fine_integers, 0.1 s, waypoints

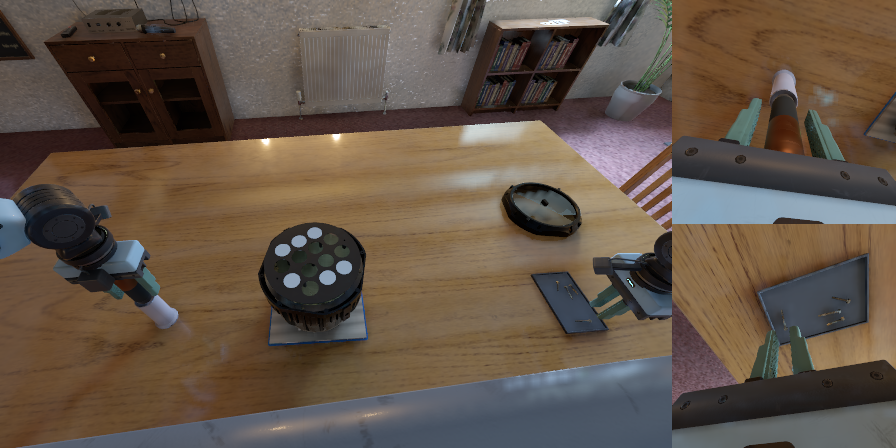R 334 -587 68, 0 0 -100, 99 -12 0, 16. L 454 337 134, 0 0 -100, -1 -100 0, 55. Base. Camera 147 -10 628, 65 -8 -75, -12 -99 0
33377,-58678,6832,-23543,-20778,11,1564,45440,33731,13428,31407,-107,-5,5469,0,0,0

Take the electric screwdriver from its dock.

33422,-58588,6746,-23539,-20776,10,1564,45402,33751,13491,31391,-124,3,1469,-30,1,0
